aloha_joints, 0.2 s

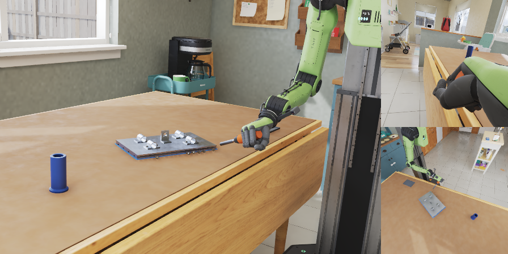R joints -19 10 104 -22 42, 455 -199 48, 49 29 -82, 84 -43 34, 0, tips 35 64 102, 20 38 68, 5 37 67, -10 34 61. Torso joints 762. Base. Camera 1667 365 466, -81 -54 -25, -57 82 5
[-0.335, 0.181, 1.820, -0.387, 0.725, 0.00, 0.035, 0.064, 0.102, 0.020, 0.038, 0.068, 0.005, 0.037, 0.067, -0.010, 0.034, 0.061, 0.762, 0.000, 0.000, 0.000]

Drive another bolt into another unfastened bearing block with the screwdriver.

[-0.335, 0.183, 1.825, -0.394, 0.722, 0.00, 0.034, 0.065, 0.102, 0.021, 0.047, 0.057, 0.006, 0.046, 0.057, -0.010, 0.042, 0.055, 0.762, 0.000, 0.000, 0.000]
